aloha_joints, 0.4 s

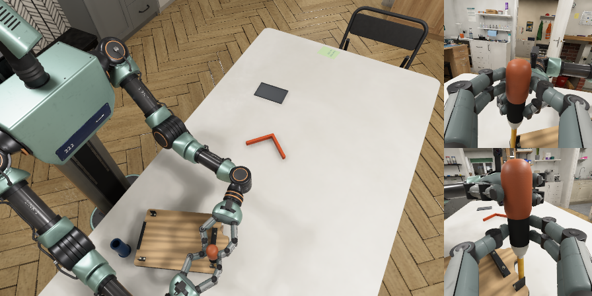R joints 42 10 45 97 -86 -2, 662 -109 201, 19 98 -2, 98 -19 0, 22, tips 0 -18 144, 12 21 147, -12 21 146. L joints 44 -11 50 82 -74 6, 664 -97 250, 16 -99 1, -99 -16 3, 27, tips 0 23 145, 12 -22 146, -12 -22 146. Torso joints 671. Base. Camera 833 -250 1088, -32 46 -83, 86 51 -5
[0.771, -0.190, 0.867, 1.423, -1.288, 0.105, 0.22, 0.000, 0.023, 0.145, 0.012, -0.022, 0.146, -0.012, -0.022, 0.146, 0.737, 0.180, 0.789, 1.689, -1.500, -0.034, 0.18, 0.000, -0.018, 0.144, 0.012, 0.021, 0.147, -0.012, 0.021, 0.146, 0.671, 0.000, 0.000, 0.000]

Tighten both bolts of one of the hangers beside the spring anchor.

[0.773, -0.189, 0.869, 1.419, -1.292, 0.114, 0.10, 0.000, -0.009, 0.129, 0.012, 0.003, 0.135, -0.012, 0.003, 0.136, 0.734, 0.182, 0.804, 1.687, -1.499, -0.019, 0.06, 0.000, 0.012, 0.128, 0.012, -0.007, 0.134, -0.012, -0.006, 0.134, 0.671, 0.000, 0.000, 0.000]
